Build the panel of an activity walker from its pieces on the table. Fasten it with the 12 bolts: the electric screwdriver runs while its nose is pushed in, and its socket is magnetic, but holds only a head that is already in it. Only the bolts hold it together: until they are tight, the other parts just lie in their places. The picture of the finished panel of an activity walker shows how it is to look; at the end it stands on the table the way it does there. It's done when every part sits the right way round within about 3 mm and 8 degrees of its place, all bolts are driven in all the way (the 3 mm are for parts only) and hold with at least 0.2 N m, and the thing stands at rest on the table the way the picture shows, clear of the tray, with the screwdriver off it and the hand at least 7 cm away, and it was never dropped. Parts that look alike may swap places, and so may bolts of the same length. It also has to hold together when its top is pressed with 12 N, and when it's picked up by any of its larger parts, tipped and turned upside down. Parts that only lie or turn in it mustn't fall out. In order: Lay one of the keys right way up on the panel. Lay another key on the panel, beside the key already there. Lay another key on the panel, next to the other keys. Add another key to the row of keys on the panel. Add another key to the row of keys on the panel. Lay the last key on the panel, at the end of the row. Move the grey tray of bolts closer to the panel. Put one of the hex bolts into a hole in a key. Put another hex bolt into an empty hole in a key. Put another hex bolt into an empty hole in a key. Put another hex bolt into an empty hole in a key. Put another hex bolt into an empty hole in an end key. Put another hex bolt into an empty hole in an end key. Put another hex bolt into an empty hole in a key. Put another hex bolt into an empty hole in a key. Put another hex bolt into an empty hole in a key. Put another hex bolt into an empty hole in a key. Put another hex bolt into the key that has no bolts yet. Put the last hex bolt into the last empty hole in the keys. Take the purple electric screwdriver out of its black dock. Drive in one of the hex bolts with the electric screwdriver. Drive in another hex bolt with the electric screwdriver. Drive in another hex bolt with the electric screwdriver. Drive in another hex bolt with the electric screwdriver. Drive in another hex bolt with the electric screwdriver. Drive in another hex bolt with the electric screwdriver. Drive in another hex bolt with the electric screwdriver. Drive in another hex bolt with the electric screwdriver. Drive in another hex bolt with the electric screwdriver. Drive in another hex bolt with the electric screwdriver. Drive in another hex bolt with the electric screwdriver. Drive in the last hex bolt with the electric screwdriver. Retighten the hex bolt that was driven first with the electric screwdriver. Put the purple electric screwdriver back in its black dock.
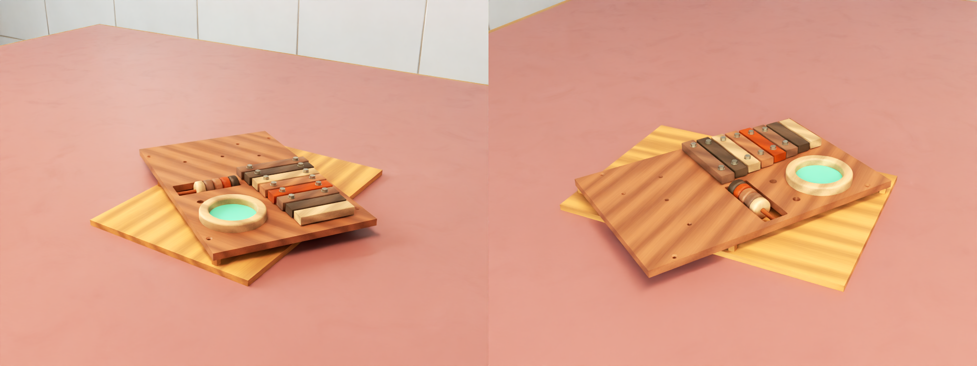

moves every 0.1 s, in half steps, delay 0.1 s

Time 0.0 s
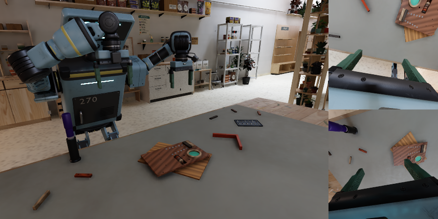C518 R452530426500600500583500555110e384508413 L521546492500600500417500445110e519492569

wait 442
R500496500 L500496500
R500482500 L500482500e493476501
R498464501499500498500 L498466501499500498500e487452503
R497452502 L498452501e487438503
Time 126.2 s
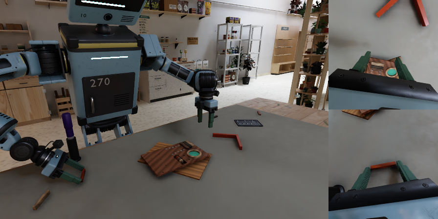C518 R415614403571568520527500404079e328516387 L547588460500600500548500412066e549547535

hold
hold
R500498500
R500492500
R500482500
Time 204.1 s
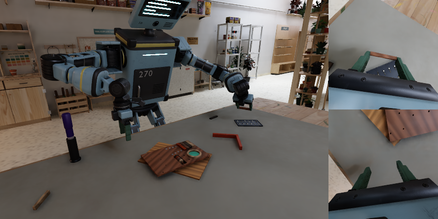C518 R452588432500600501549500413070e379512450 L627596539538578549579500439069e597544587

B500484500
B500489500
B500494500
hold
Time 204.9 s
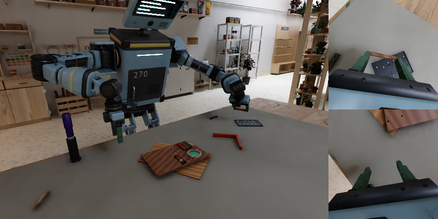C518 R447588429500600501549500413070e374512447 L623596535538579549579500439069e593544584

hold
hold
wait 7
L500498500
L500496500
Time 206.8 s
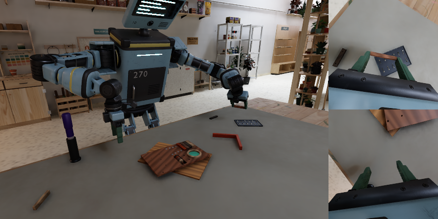C518 R447588429500600501549500413070e374512447 L615590529534585541577500437069e595538583

L426506439478508520500
L421510435476508521500
L421510435475508523500e489516480
L421510435477510523500
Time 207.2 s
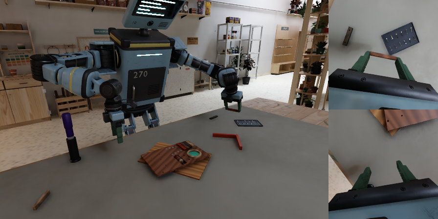C518 R447588429500600501549500413070e374512447 L599591515522595524574500432069e592542578

L421508435477510523500
L421508435477508523500
L421508435476508524500
L422508434477508526500e483520475
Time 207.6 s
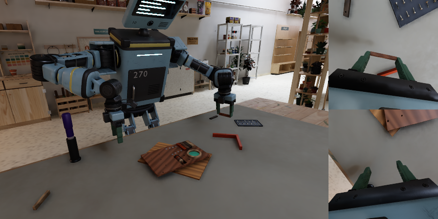C518 R447588429500600501549500413070e374512447 L581593500506600505569500427069e588548573

L425506434479508525500
L424506436479508525500
L421506435479508525500
L421508435479508525500
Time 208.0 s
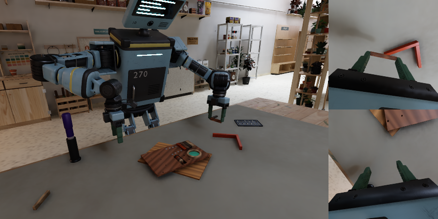C518 R447588429500600501549500413070e374512447 L566595487489599491565500424069e585551568

L422508434480508526500
L422508434480508526500
L422506434480508526500
L422508437480508526500
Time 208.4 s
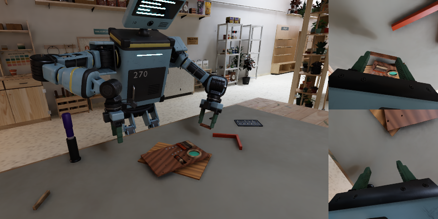C518 R447588429500600501549500413070e374512447 L547596471467591476559500419069e575559558

L421512435480508526500
L421510435481508528500
L420512438483508526500
L424512440483508526500
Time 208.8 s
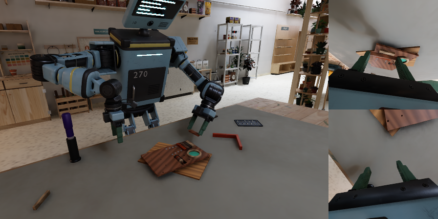C518 R447588429500600501549500413070e374512447 L529599456448578467554500416069e564564550

L432514447486506524500
L444516455488504520500
L460518465491504515500
L475516479495502509500
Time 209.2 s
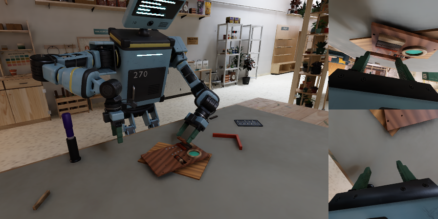C518 R447588429500600501549500413070e374512447 L517601446435566462550500413069e555566544

L486512488497500505500
L495510497
L500506500
hold
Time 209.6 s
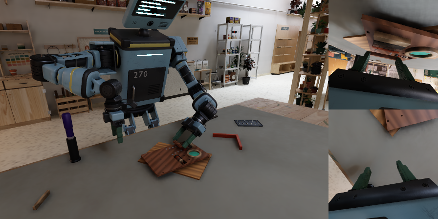C518 R447588429500600501549500413070e374512447 L513604443431562461549500413069e551567541

hold
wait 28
L500502500
L499504498
L499504498
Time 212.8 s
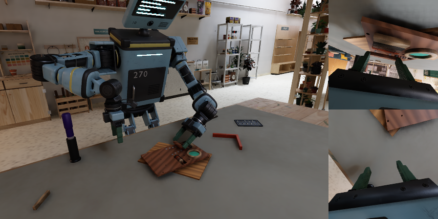C518 R447588429500600501549500413070e374512447 L513605443432562461549500413069e551567541

L500502497
L502504499
L500504500
L498508501
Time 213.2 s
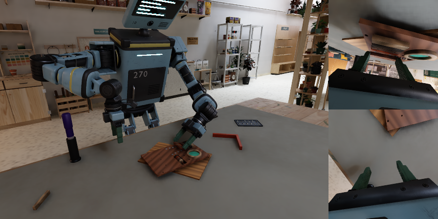C518 R447588429500600501549500413070e374512447 L513606443432562461549500413069e550567541

L500510500
L500512500
L500510500
L500506500
